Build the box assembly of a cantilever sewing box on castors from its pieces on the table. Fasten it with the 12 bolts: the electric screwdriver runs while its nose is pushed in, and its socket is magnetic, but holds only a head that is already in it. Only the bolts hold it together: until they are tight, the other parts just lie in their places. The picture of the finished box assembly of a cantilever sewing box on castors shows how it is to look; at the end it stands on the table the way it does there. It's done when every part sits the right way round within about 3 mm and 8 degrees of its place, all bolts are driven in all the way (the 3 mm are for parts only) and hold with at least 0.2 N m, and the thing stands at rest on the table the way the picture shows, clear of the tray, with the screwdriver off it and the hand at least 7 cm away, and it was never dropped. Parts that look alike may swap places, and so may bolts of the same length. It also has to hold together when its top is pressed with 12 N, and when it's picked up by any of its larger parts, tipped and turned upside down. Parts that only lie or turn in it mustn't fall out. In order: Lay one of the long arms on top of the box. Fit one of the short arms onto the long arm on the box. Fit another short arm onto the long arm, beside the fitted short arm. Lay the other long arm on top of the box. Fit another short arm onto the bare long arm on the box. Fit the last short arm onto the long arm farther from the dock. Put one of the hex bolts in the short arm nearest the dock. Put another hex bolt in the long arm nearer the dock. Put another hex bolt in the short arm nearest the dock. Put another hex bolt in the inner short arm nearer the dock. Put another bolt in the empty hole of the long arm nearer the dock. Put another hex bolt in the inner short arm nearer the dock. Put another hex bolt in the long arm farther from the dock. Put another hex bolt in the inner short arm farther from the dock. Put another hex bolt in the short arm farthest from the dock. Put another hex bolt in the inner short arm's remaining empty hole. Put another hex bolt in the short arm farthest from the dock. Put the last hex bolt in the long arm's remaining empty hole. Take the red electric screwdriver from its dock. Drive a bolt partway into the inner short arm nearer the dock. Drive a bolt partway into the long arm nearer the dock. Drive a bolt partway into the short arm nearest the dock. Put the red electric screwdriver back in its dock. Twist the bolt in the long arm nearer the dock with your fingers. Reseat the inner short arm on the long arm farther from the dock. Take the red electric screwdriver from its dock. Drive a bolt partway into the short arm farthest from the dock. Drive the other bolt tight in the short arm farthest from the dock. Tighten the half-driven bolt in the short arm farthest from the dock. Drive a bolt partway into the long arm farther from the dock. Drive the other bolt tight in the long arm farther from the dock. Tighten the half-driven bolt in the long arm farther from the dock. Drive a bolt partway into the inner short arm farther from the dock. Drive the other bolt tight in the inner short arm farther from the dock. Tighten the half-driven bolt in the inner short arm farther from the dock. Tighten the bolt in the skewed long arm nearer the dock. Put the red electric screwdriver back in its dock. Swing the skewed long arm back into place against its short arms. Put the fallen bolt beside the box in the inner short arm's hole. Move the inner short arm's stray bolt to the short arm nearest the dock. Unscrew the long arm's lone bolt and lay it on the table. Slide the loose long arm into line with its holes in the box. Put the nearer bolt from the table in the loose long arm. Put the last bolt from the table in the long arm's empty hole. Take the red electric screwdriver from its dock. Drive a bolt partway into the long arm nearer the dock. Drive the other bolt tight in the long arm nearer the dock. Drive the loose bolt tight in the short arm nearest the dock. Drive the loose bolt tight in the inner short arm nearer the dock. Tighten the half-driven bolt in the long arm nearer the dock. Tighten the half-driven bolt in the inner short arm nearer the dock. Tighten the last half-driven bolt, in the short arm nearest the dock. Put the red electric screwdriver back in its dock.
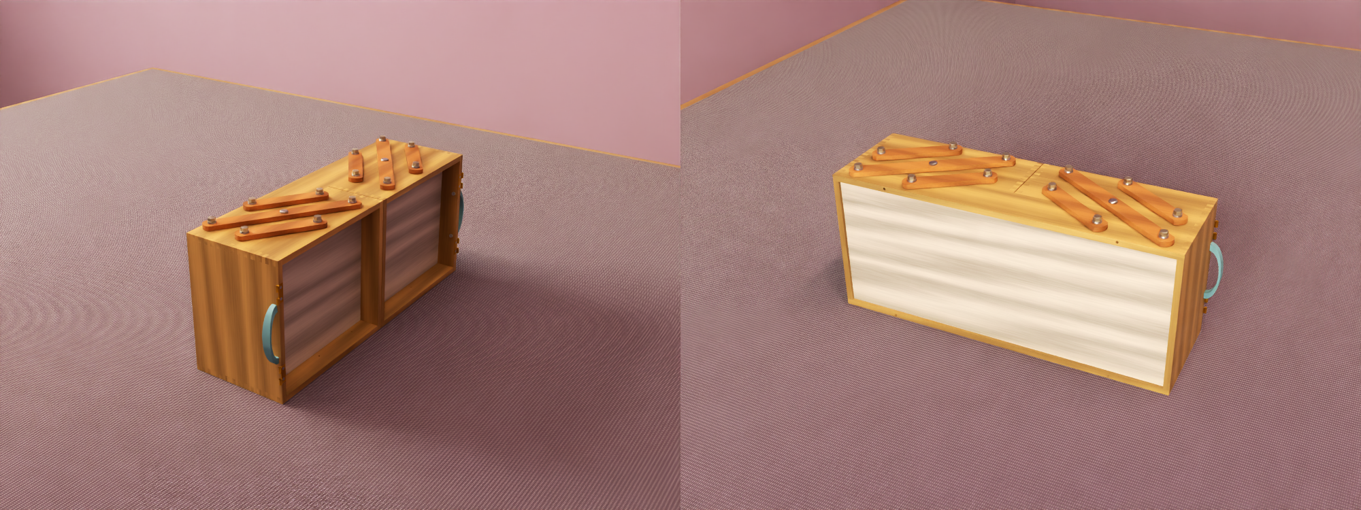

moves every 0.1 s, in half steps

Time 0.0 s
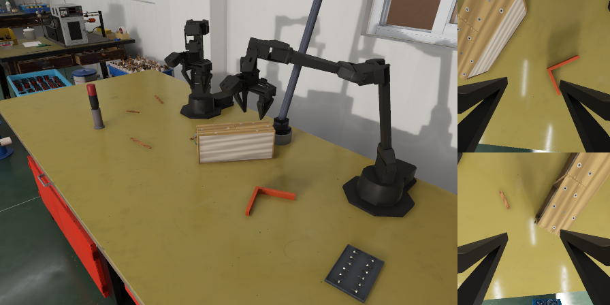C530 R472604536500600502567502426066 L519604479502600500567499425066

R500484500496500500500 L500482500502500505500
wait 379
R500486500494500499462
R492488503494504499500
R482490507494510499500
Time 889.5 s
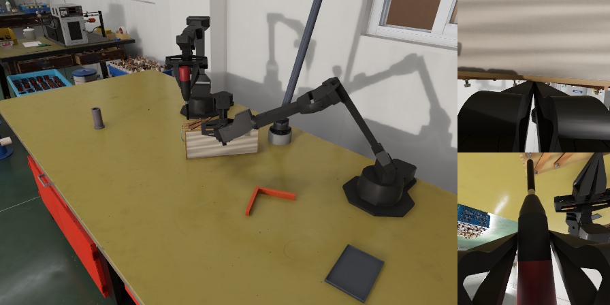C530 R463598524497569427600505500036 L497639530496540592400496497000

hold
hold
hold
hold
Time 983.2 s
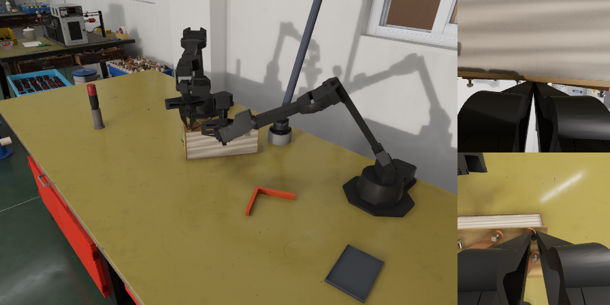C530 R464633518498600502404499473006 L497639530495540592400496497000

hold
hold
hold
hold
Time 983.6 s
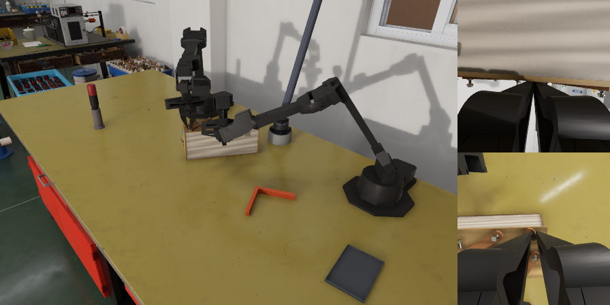C530 R464633518498600502404499473006 L497639530495540592400496497000

hold
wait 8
R499488497497492501500
R499488497497456501500
R499488497497414501500
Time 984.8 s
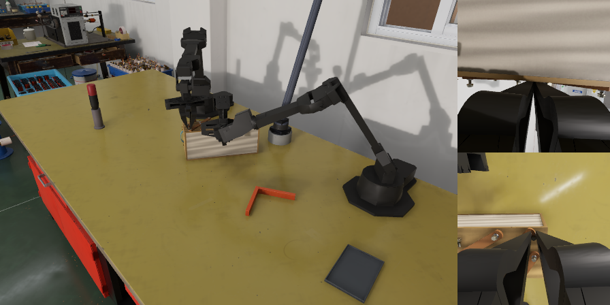C530 R464633518498600502406499467006 L497639530495540592400496497000

R499488497497384501500
R499488497497374501500
R499486497497370501500
R499486497497370501500
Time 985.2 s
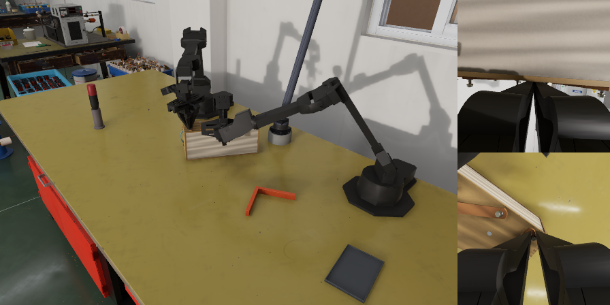C530 R464634518498600501449500414006 L497639530495540592400496497000

R499486497497370501500
R498486499497370501500
R496488498497370501500
R496488498496370500500
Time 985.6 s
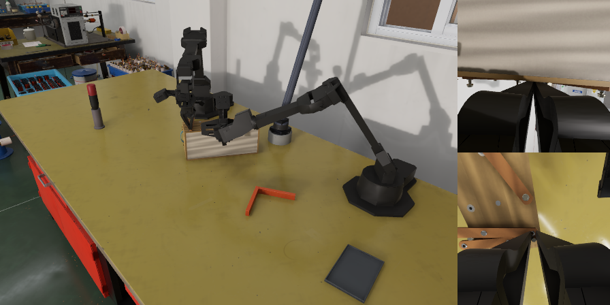C530 R464633518498600501523501403006 L497639530495540592400496497000

R496488498496370500500
R496488498496370500500
R496486498497370501500
R496486498497370501500
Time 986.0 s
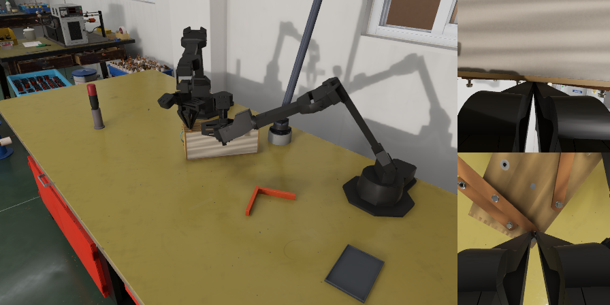C530 R464634518498600499578501438006 L497639530495540592400496497000

R498486499497370501500
R498486499498372499500
R499486497498372499500
R498486499498380499500
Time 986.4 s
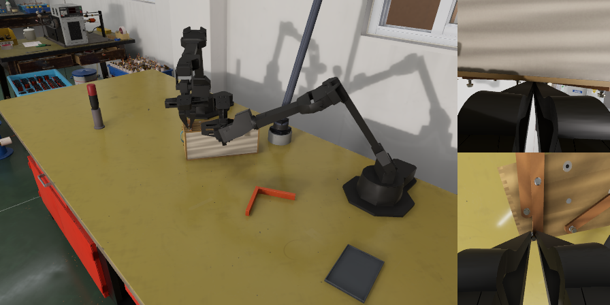C530 R464634518499600499598501518006 L497639530495540592400496497000

R499486497496416498500
R499486497496456498500
hold
hold
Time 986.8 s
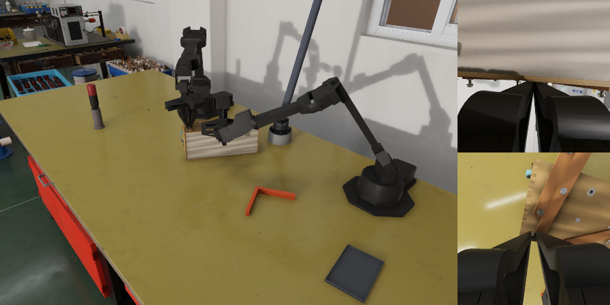C530 R464634518500600499585500552006 L497639530495540592400496497000

hold
hold
hold
hold
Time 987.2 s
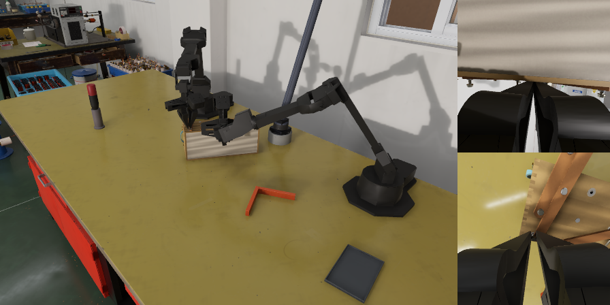C530 R464634518500600499585500553006 L497639530495540592400496497000

hold
hold
hold
hold
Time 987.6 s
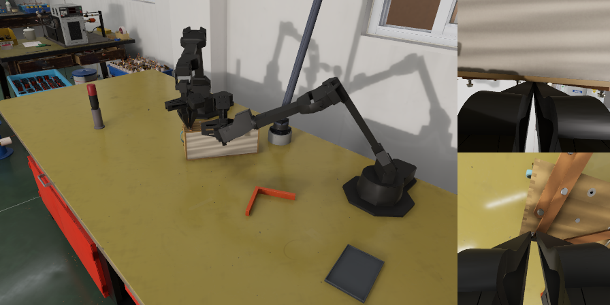C530 R464634518500600499585500553006 L497639530495540592400496497000

hold
hold
hold
hold
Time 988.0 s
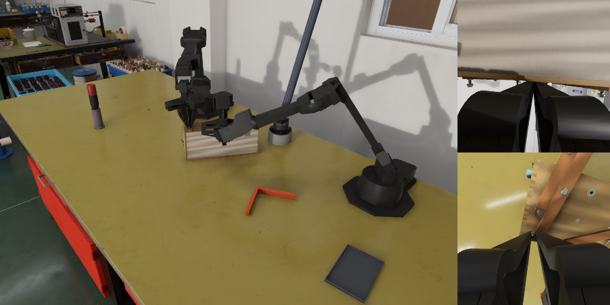C530 R464634518500600499585500553006 L497639530495540592400496497000

hold
hold
hold
hold
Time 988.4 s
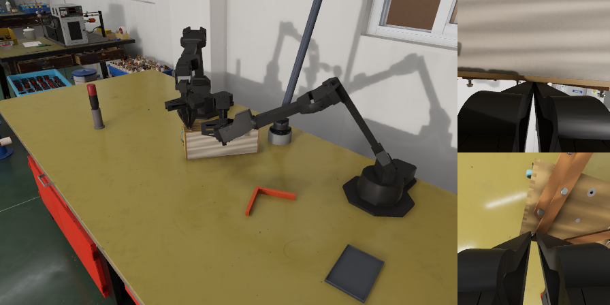C530 R464634518500600499585500553006 L497639530495540592400496497000

hold
hold
hold
hold
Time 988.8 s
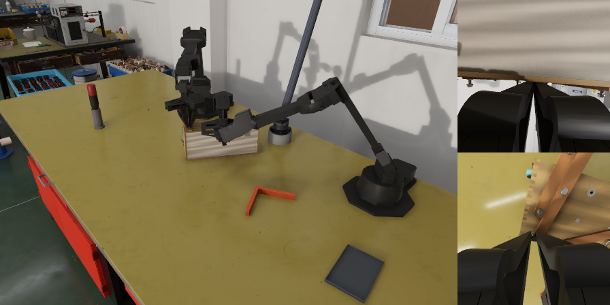C530 R464634518500600499585500553006 L497639530495540592400496497000

hold
hold
hold
hold
